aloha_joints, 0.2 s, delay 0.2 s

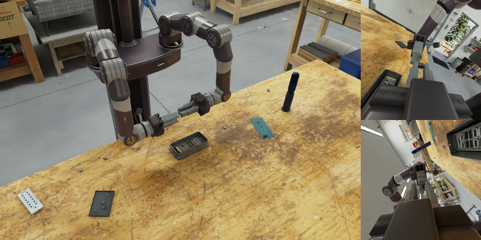R joints 9 65 28 78 -99 -91 114, 435 -23 928, 0 100 -1, -27 -1 -96, 24. L joints 9 72 7 97 -100 -86 21, 417 25 928, -2 -100 -8, -95 -1 31, 16. Torso joints 748. Base. Camera 1297 -536 1767, -65 41 -65, 53 85 0
[0.158, 1.258, 0.129, 1.695, -1.753, -1.502, 0.368, 0.17, 0.156, 1.142, 0.486, 1.365, -1.727, -1.592, 1.983, 0.26, 0.748, 0.000, 0.000, 0.000]

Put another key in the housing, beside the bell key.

[0.127, 1.305, 0.128, 1.640, -1.698, -1.576, 0.329, 0.00, 0.156, 1.140, 0.487, 1.368, -1.725, -1.592, 1.979, 0.26, 0.748, 0.000, 0.000, 0.000]
